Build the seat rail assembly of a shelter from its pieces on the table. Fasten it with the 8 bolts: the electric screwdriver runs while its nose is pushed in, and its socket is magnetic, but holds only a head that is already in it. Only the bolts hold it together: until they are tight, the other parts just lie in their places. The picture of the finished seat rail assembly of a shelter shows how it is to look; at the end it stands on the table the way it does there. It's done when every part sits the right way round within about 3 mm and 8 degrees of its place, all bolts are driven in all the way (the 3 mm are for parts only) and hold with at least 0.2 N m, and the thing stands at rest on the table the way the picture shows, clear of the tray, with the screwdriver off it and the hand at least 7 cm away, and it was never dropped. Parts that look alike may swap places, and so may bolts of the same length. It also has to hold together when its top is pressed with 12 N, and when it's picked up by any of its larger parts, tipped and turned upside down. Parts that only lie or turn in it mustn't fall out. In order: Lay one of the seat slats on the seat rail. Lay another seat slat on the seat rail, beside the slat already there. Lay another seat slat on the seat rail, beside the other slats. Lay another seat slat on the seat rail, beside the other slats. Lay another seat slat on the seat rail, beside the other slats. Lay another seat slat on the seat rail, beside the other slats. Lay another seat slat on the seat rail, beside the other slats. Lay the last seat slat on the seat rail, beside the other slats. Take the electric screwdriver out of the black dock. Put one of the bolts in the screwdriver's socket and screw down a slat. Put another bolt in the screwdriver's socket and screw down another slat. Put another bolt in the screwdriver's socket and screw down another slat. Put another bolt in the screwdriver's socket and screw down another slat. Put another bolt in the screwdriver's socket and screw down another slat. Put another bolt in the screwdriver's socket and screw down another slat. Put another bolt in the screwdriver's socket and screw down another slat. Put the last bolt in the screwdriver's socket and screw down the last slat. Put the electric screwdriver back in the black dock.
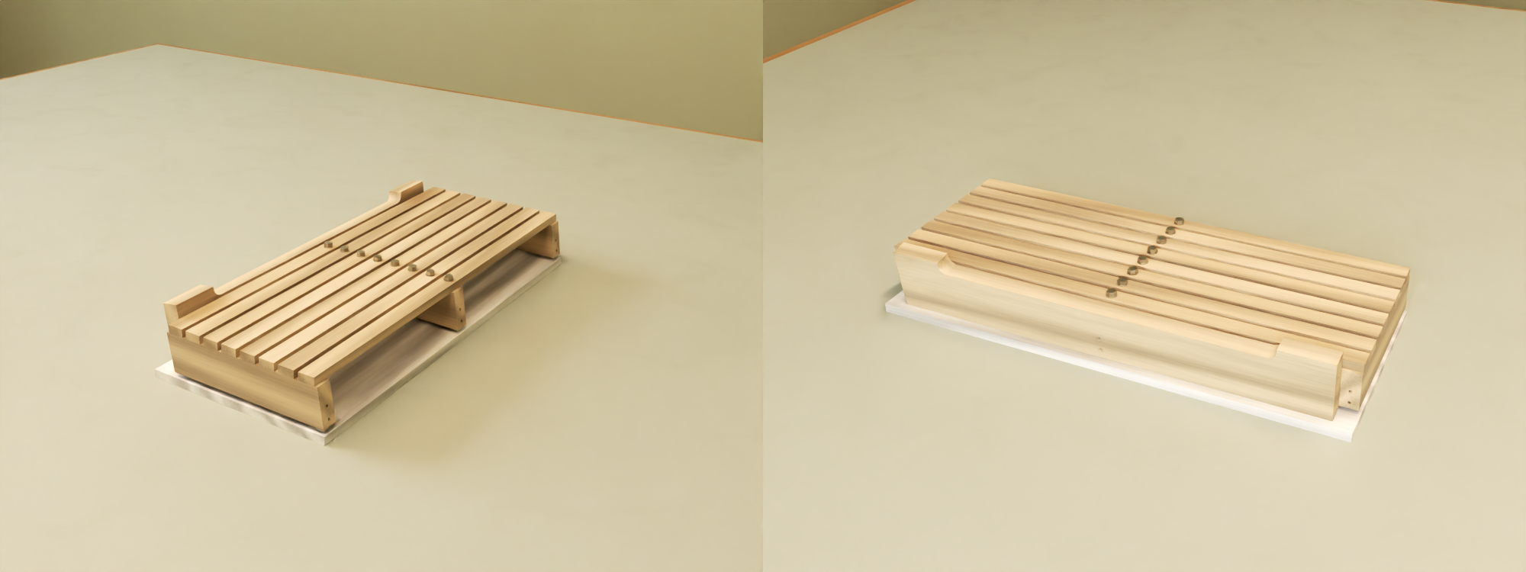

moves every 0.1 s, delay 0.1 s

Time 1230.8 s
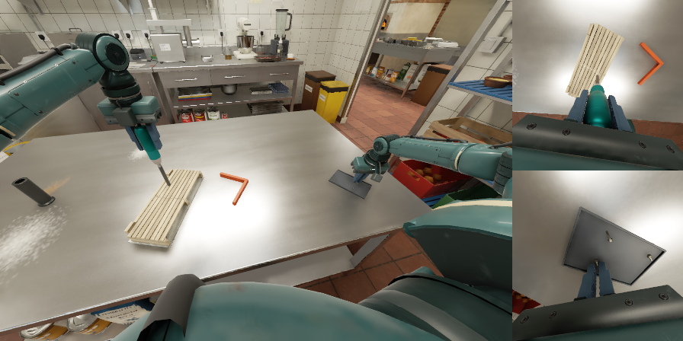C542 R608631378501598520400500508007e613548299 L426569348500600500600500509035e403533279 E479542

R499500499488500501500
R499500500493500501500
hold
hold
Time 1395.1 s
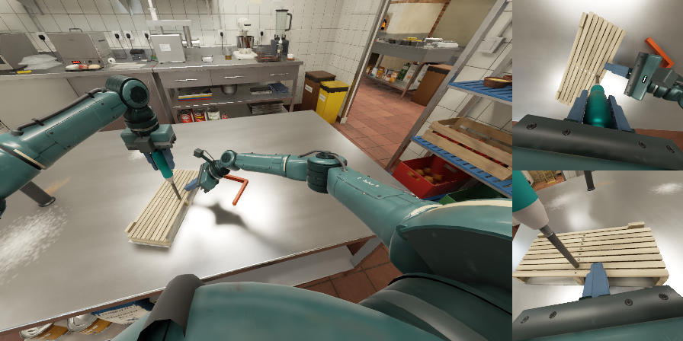C542 R434621358417555494492500600000e541570324 L430586347500600501600500509035e402544278 E479542

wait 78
L500500500
L500499500
L500497501
L500495501
L500491501
L500486500
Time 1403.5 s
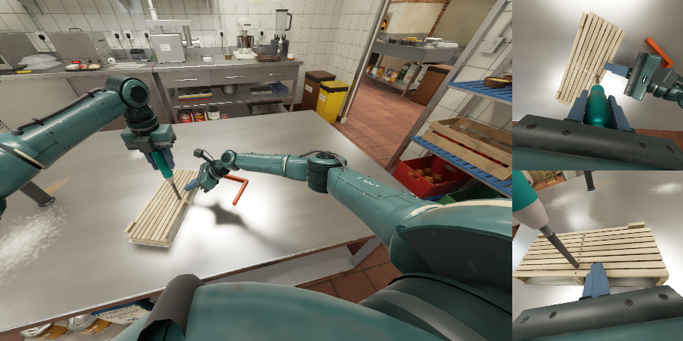C542 R434621357417555494492500600000e541570324 L430586347500600500600500509035e402544278 E479542

L501483499
L503479500
R501500500 L505475500
R503497500 L507475500
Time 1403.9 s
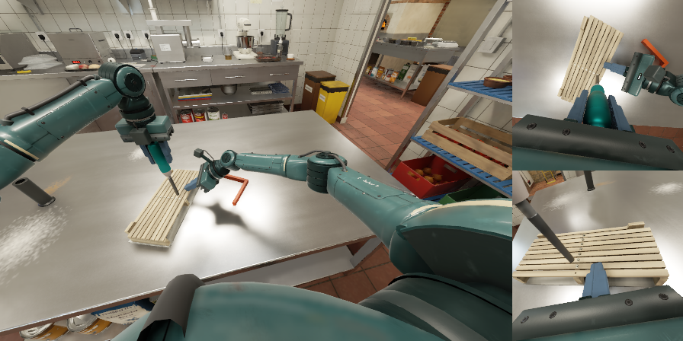C542 R434621358417555494492500600000e541570324 L430579347500600501600500509035e403541279 E479542

R507493500 L507478499
R512488500502499500500 L505484499
R519486501505496499514 L504490499
R526487501511492498511
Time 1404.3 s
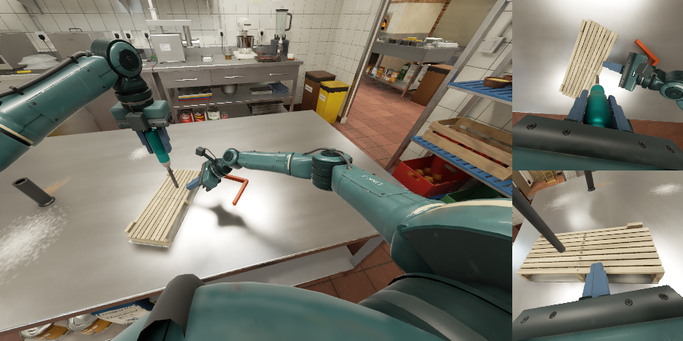C542 R437619357417556494492499600000e545568325 L433570347500600501600500508035e405536280 E479542

R534491501518487497500 L501498500
R542496501525481496500
R547500502530476495500e536490499
R549502502532473494500
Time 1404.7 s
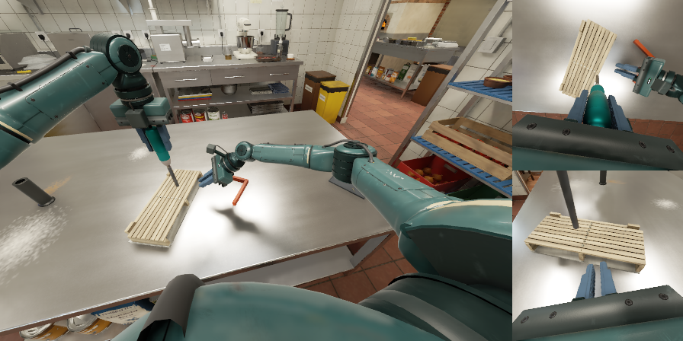C542 R451615358421561494473475593011e558564326 L433569347500600501600500508035e405536280 E479542

R550502502532471494500
R551503501530470494500
R552504500529469493500
R553504501529469493500e532490491
